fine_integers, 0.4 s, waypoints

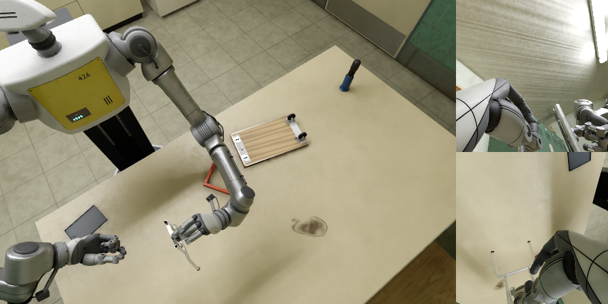R 593 -123 1065, 59 77 -23, -55 17 -82, 4, tips 17 36 122, 18 66 124, 7 47 80, -11 43 71. L 638 14 1076, -2 -100 -1, -11 1 -99, 0, tips 19 -45 121, 20 -56 122, 7 -49 67, -12 -47 60. Base. Camera 881 89 1894, -42 23 -88, 56 83 -5
59333,-12267,106519,-14786,10376,-529,373,1730,3624,12236,1838,6564,12364,709,4671,7982,-1092,4317,7144,63766,1403,107553,913,-21678,21421,0,1885,-4506,12111,1982,-5619,12177,737,-4863,6741,-1159,-4709,6013,0,0,0

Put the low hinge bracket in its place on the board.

60350,-7268,107366,-15847,4556,-554,384,1679,3621,12231,1806,6572,12358,703,4669,7964,-1095,4330,7091,63727,1397,107396,930,-21681,21400,0,2083,-6271,11270,2382,-3945,11075,735,-4869,6740,-1163,-4715,6015,23,-6,-5
